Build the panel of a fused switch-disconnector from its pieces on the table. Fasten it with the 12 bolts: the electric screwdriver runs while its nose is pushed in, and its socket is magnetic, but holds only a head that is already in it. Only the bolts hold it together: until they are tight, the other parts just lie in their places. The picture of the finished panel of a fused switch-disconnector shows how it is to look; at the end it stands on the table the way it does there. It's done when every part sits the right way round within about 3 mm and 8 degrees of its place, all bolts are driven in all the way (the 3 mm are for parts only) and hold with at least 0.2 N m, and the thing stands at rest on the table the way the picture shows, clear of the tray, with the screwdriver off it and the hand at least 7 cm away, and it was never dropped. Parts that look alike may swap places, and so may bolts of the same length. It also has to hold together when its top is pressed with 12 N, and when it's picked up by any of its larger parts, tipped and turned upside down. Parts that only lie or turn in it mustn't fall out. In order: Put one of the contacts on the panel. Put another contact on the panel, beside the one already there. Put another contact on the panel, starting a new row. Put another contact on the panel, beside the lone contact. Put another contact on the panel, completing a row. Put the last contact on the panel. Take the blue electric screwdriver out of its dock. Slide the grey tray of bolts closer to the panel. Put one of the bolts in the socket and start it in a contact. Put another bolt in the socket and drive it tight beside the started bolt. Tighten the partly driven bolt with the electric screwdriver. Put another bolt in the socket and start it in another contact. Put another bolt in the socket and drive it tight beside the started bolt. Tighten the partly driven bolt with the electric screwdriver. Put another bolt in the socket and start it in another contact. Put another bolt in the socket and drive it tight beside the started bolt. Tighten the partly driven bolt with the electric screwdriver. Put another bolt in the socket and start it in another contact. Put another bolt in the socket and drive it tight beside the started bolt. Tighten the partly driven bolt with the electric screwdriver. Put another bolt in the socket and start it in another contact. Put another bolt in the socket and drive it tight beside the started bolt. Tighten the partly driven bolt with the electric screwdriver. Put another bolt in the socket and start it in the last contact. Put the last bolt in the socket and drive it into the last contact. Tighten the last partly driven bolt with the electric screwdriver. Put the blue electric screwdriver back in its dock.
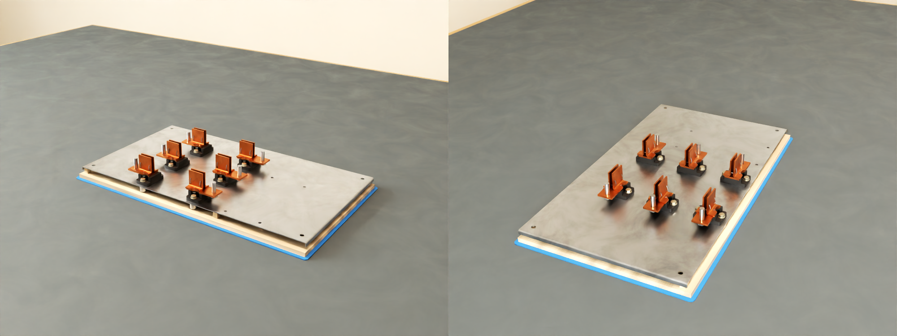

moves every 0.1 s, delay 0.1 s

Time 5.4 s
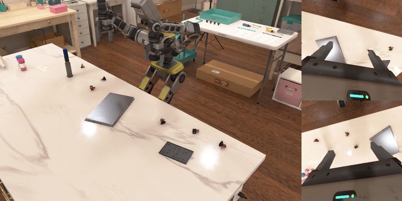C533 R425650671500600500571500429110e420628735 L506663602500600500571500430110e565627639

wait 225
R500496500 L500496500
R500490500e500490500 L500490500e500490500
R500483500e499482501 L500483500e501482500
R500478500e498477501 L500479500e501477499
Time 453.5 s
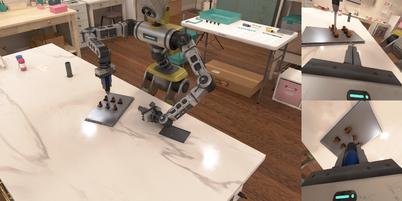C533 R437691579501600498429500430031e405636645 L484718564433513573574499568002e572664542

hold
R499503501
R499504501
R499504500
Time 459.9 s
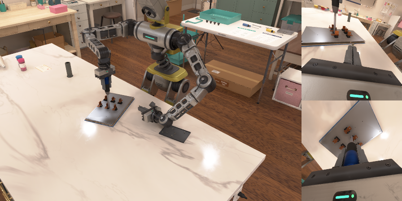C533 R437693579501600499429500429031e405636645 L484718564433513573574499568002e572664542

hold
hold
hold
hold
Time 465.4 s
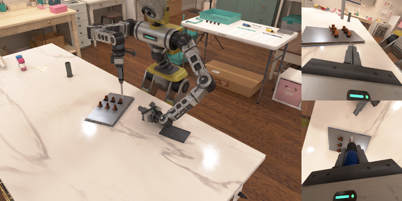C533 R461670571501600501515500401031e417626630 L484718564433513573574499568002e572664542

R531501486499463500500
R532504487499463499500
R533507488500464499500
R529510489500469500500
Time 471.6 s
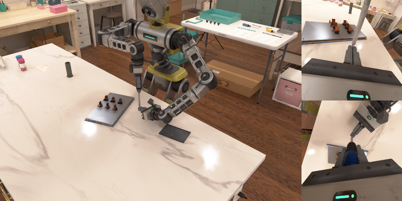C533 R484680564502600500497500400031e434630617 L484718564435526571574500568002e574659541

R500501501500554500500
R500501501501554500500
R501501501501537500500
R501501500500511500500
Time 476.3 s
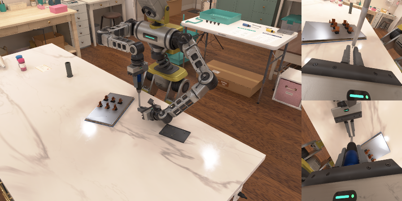C533 R484681564502600498429500430031e433629617 L484718564435526571574500568010e574659541

hold
hold
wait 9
R500494500 L504499497
R499488500 L509498492500499499500
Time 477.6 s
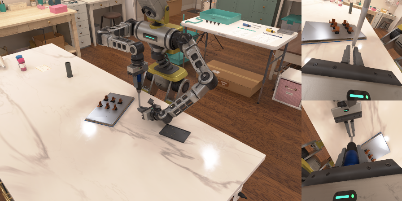C533 R484680564502600498429500430031e433629617 L484718564435526571574500568010e574659541

R489487503 L517499486502496490500
R475491507 L525500482505492479503
R463497512 L529502481507489471500
R456501515 L531504482508487467495
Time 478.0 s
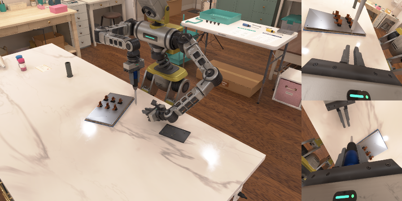C533 R477676566502600498429500430031e429627620 L493718557435536567566482573013e579654541

R453505516 L530504481509486464500
R453507515501500501500 L529503480509485464500
R457509514 L530503480509484464500
R463512512 L532504481508483464500
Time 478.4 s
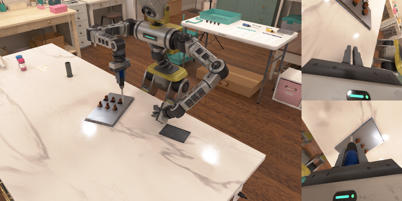C533 R457679572501600499429500430031e416629630 L506720549446558561530446578007e586645542

R476514508 L532504481506481465500
R489515503 L532505481505480466500e505488502
R497510500 L533504481503478466500
L533504481502477467500
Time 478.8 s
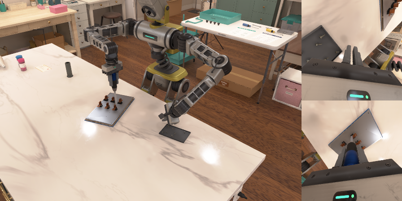C533 R448685575501600499429500430031e410632637 L520721541464576555476436573007e589640544

L533503481500476468500
L532501480498475468500
L532501480497475468500
L531501480497475469500
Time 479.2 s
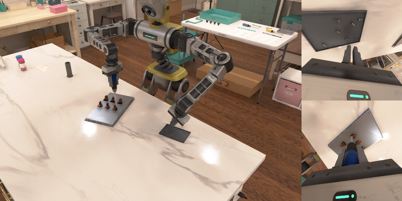C533 R448685575501600499429500430031e410632637 L534722533486588545427460555007e592637545

L529503482497477471500
L527504485497480475500
L519507491497487483500
L510510496499494492500
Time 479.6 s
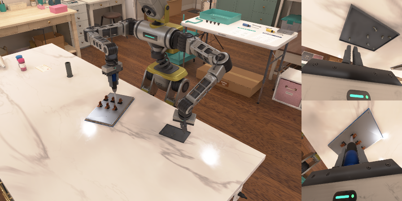C533 R448685575501600499429500430031e410632637 L547724526508591541404496528007e589636544

L503508500500498497500
L501504500
hold
L500500500
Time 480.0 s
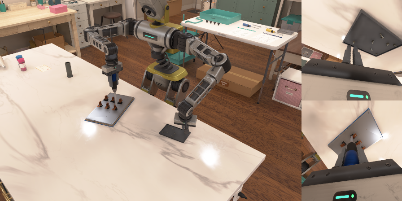C533 R448685575501600499429500430031e410632637 L548726525511591541403500525007e588637543

hold
hold
hold
hold
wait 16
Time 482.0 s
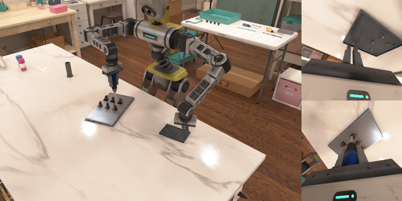C533 R448685575501600499429500430031e410632637 L548726525511591541403500525007e588637543

hold
hold
hold
hold
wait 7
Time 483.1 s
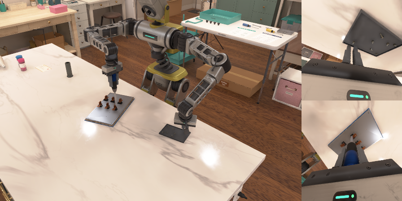C533 R448685575501600499429500430031e410632637 L548726525511591541403500525007e588637543

hold
hold
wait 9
R501501499 L500503500
R502504499 L499506500500501500500
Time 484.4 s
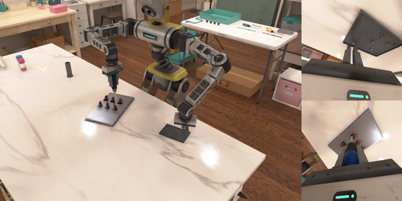C533 R448685575501600499429500430031e410632637 L548726525511591541403500525007e588637543

R502505499 L499506500
R500504499 L500504500500501500500
R500504500 L500503500
R500503501 L500503500
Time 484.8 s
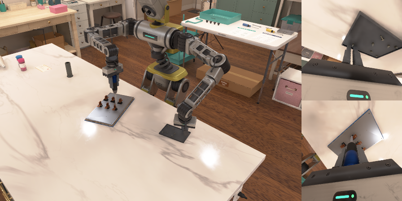C533 R449687574501600499429500430031e410633636 L548729525511591541404500526007e586637542

R500503501 L500503500
R500502501 L500502500
R500502500 L500502500
R500502500 L500502500500501500503
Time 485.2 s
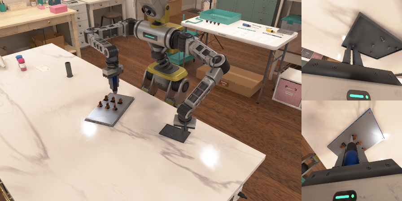C533 R449689574501600499429500430031e410634636 L548730525511591541404500526007e586638542

R501501500 L500502500500501500503
R501501500 L500502500500500500492
hold
R500500501
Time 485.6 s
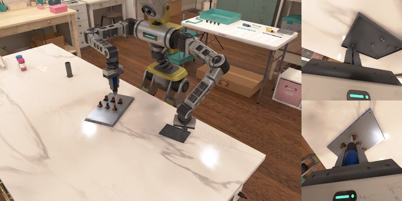C533 R449690574501600499429500430031e410634636 L548730525512591541404500527002e586638542

R499500500
R498501499
R499501498
R502501498
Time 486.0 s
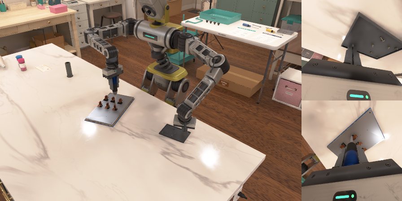C533 R448690574501600499429500430031e410634637 L548730525511591541404500527002e586638542

R502500499
R502500501
R500500501
hold
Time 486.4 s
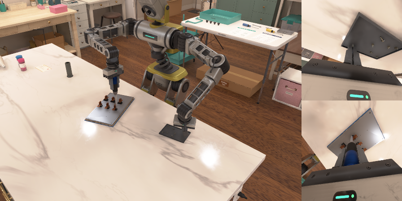C533 R449690575500600498429499430031e410634636 L548730525512591541404500527002e586638542

R499501500
R500502500
hold
R500500499
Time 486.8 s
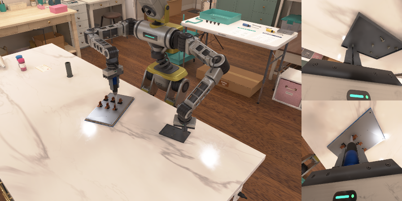C533 R449691575501600499429500430031e410635637 L548730525512591541404500527002e586638542

hold
hold
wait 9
R500500500 L501499500
R500501500 L501493500
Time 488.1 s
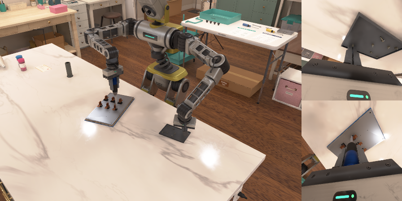C533 R449691574501600499429500430031e410635636 L548730525512591541404500527002e586638542

R500502500 L496487502500504504500
L486484507501511512500
R501500501 L476487513502518520500
R500500502 L470492518503523525500
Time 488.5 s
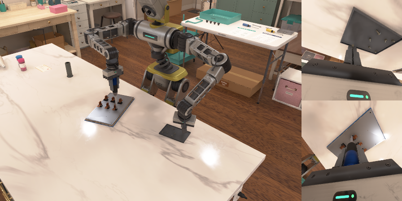C533 R449691574501600499429500430031e410635636 L545725527507591540406493534002e589637543

R499500502 L466496520503525528500
R498500500 L465498520503526529500
R499500499 L465498521502526529500
R500500498 L466497522501526529500
